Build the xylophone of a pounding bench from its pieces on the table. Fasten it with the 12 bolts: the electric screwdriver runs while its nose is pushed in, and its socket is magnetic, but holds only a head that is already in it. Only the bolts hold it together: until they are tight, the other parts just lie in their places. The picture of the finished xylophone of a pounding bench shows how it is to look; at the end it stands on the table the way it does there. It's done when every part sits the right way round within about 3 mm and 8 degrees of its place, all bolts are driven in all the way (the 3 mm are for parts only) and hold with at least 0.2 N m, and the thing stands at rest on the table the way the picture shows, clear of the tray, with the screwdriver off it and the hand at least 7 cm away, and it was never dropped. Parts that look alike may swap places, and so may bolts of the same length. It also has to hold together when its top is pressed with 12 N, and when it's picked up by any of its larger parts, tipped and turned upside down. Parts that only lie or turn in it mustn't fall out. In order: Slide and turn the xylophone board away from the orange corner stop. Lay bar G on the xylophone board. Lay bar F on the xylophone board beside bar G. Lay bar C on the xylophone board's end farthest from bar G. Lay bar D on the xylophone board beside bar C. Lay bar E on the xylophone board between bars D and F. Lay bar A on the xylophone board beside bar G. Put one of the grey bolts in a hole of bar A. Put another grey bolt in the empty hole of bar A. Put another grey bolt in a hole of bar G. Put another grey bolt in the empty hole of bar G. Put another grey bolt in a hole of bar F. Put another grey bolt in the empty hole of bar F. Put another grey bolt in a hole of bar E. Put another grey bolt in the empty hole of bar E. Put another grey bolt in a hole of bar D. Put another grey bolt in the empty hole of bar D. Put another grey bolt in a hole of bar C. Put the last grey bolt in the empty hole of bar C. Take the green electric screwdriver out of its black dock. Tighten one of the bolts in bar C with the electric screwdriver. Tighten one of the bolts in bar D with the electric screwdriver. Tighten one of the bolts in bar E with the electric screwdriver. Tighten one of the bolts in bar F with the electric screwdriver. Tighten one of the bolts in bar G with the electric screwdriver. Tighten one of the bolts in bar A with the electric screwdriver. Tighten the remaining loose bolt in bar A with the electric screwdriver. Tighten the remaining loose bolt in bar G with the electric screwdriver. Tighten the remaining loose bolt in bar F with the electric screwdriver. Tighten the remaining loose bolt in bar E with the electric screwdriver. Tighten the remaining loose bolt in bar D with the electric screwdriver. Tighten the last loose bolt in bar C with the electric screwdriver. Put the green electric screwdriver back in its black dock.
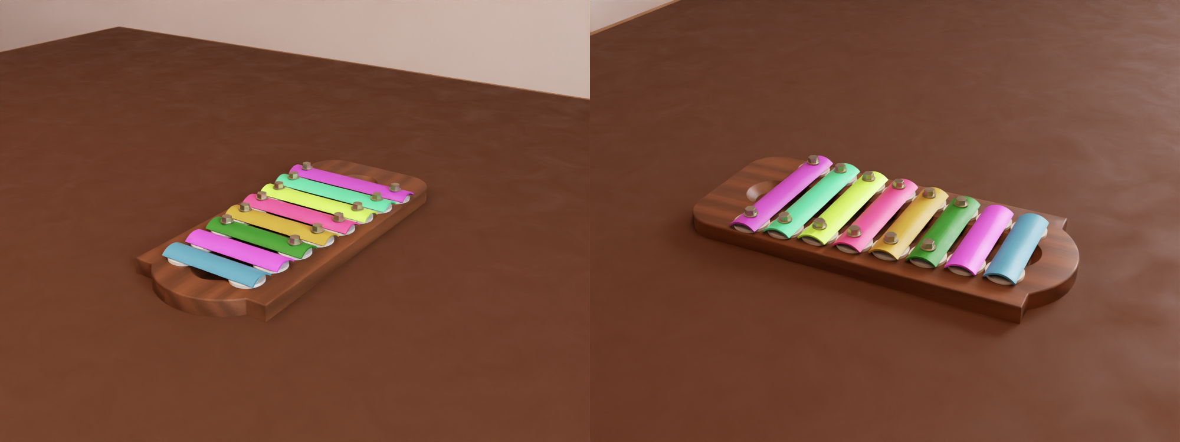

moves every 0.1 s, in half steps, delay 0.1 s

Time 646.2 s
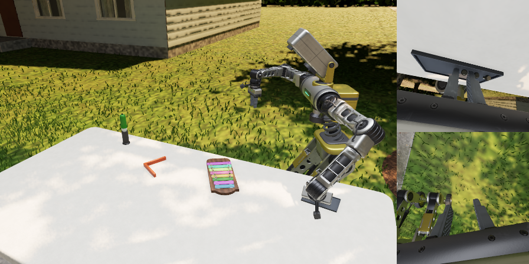C526 R590677710499600500475500597040e649629751 L627710504536570561414500551016e656623493

L500500500
hold
L500500500500500500497
hold
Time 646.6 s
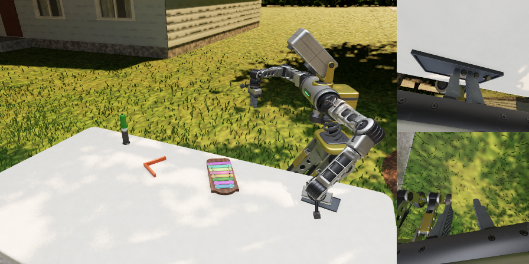C526 R590677710499600500475500597040e649629751 L627710504536571561414500551012e656623493

L500500500500500500497
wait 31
L500498500
L498490498
L498482498
L496472504
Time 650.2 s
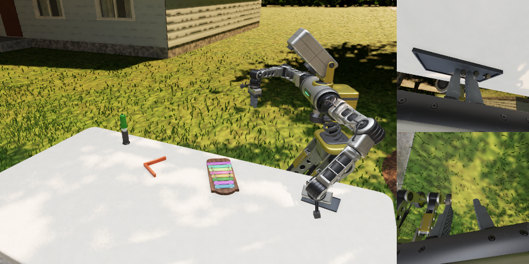C526 R590677710499600500475500597040e649629751 L627708504536571561414501551011e657622493

L489468511496500502500
L469478524488498505500
L450494537480498505500
L433502548474496508500
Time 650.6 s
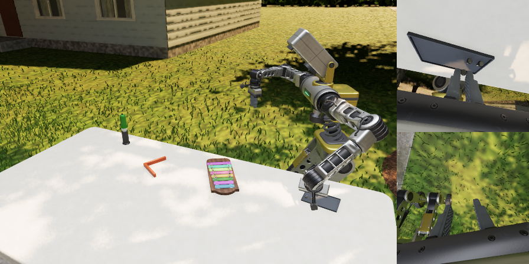C526 R590677710499600500475500597040e649629751 L620704509534577555414503550011e658619493

L421502555471496510500
L419500561469496510500
L424500565469494510500
L424498563469494510500
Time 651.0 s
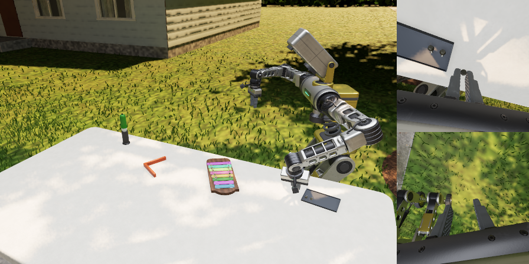C526 R590677710499600500475500597040e649629751 L603704522527590536412508546011e653624493

L423494559469494510500
L423496559469494512500e434546510
L425500560469494512500
L426498562471494512500
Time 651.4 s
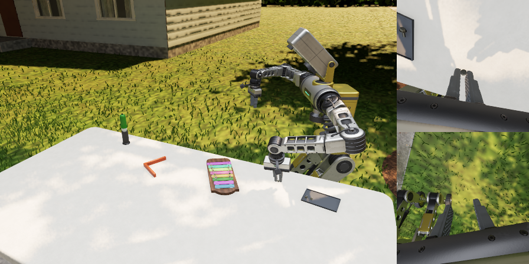C526 R590677710499600500475500597040e649628751 L586703535518597514409511540011e639635495

L426496562471494512500e408546537
L424492563469494512500
L421492561469496514500
L419498561469496514500
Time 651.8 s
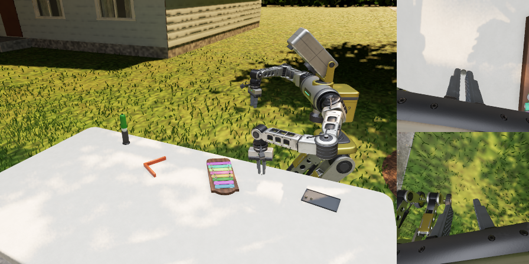C526 R590677710499600500475500597040e649628751 L569702549509599491407511534011e618644506

L417500559469494514500
L421496559471494514500
L425490556471496514500
L427490558471496514500e427482592
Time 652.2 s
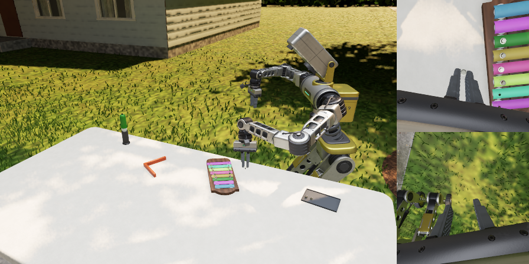C526 R590677710499600500475500597040e649628751 L552701562500595469404509528011e599648525

L429492558471496516500e434466596
L437492548475496514500
L450496537483498511500e466484574
L469512522490500507500
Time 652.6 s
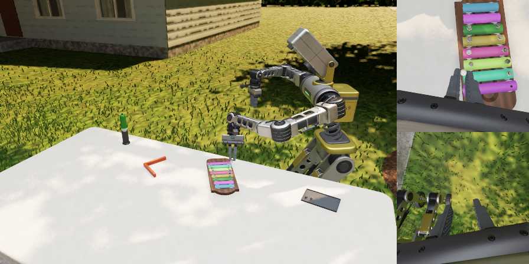C526 R590677710499600500475500597040e649628751 L538699573492587451403504523011e587643544

L486522509
L498524500
L498516498500500500500
hold
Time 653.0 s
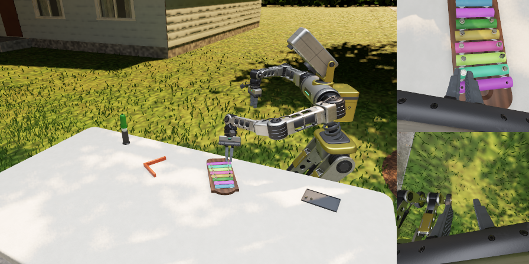C526 R590677710499600500475500597040e649628751 L536703574491586450403504523011e587644548

hold
hold
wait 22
L502504500
L504506500
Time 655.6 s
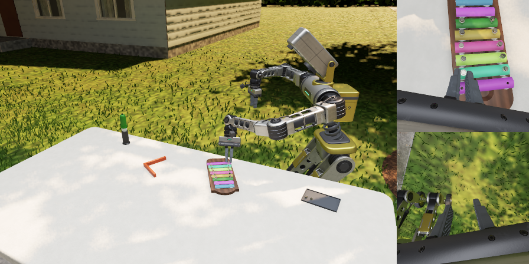C526 R590677710499600500475500597040e649628751 L536703574491586450403504523011e587644548

L502506500
L502506502
hold
L500504500
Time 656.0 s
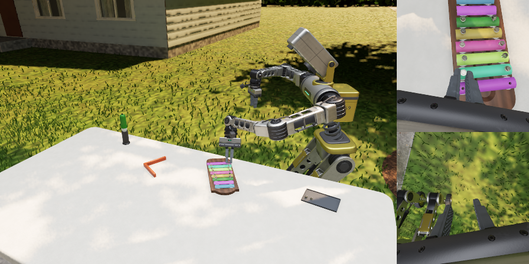C526 R590677710499600500475500597040e649628751 L537705574491586449403504523011e587645548

L498504500
L500506502
L500504500
L500502500
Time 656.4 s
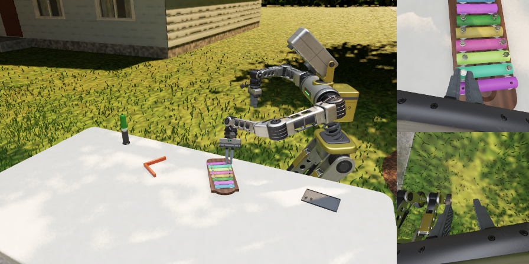C526 R590677710499600500475500597040e649628751 L537706574491586449403504523011e587645548

L500502498
L500504500
hold
hold
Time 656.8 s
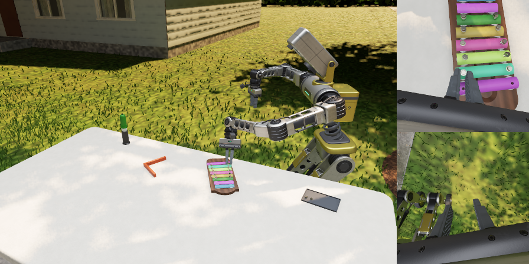C526 R590677710499600500475500597040e649628751 L537706574491586450403504523011e587645548

hold
hold
hold
hold
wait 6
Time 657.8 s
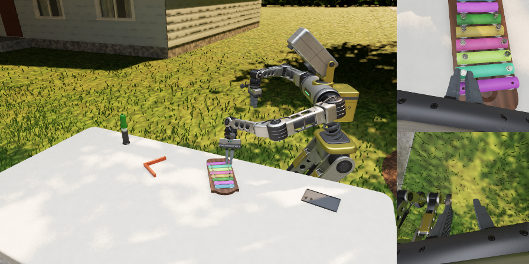C526 R590677710499600500475500597040e649628751 L537706574491586450403504523011e587645548

hold
hold
hold
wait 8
L500500500500500500505
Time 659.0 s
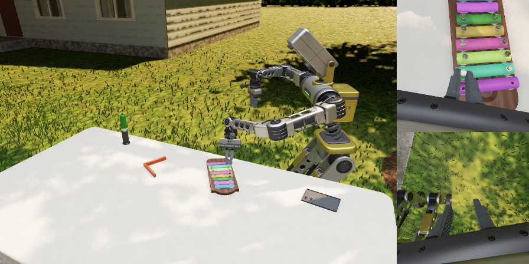C526 R590677710499600500475500597040e649628751 L537706574491586450403504523011e587645548

hold
hold
hold
hold
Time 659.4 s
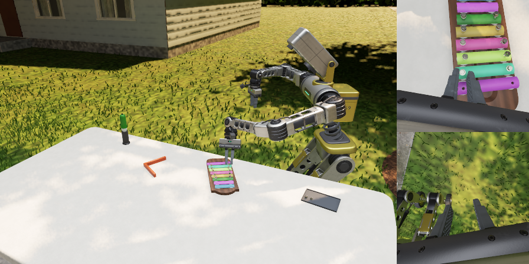C526 R590677710499600500475500597040e649628751 L537706574491586450403504523016e587645548

hold
hold
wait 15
L500498500
L500494500
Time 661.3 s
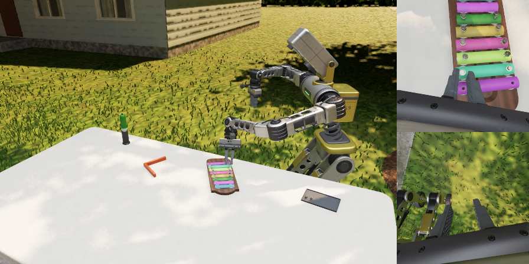C526 R590677710499600500475500597040e649628751 L537706574491586450403504523016e587645548

L502484500
L502478498
L506474496502500500500
L515476489506500498500
